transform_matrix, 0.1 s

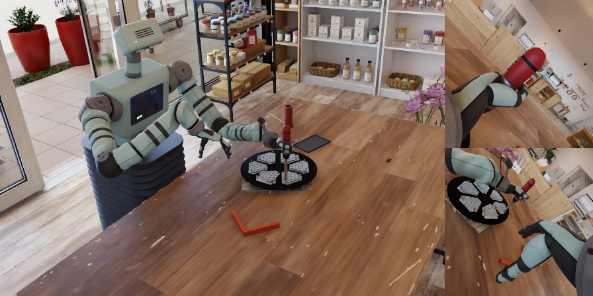R 542 -100 216, 1 0 -100, 82 57 0, 81, tips 13 -11 103, 18 87 105, 3 89 105. L 726 76 192, 50 -86 4, -86 -50 10, 0, tips 30 -54 86, 17 -31 58, 5 -31 57. Base. Camera 1442 -1170 1007, -55 68 -48, 80 60 -7
right matrix: -0.573 0.819 0.006 0.542 0.820 0.573 0.000 -0.100 -0.003 0.005 -1.000 0.216; gripper: 0.081; thumb: 0.013 -0.011 0.103; index: 0.018 0.087 0.105; middle: 0.003 0.089 0.105
left matrix: 0.071 -0.861 0.504 0.726 0.082 -0.498 -0.863 0.076 0.994 0.103 0.035 0.192; gripper: 0.000; thumb: 0.030 -0.054 0.086; index: 0.017 -0.031 0.058; middle: 0.005 -0.031 0.057
base: 0.000 0.000 0.000

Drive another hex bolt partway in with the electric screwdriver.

right matrix: -0.573 0.819 0.007 0.542 0.819 0.573 0.000 -0.100 -0.004 0.005 -1.000 0.217; index: 0.018 0.089 0.104
left matrix: 0.070 -0.861 0.503 0.726 0.080 -0.498 -0.863 0.076 0.994 0.101 0.034 0.193; thumb: 0.028 -0.055 0.085; index: 0.018 -0.039 0.049; middle: 0.005 -0.039 0.049
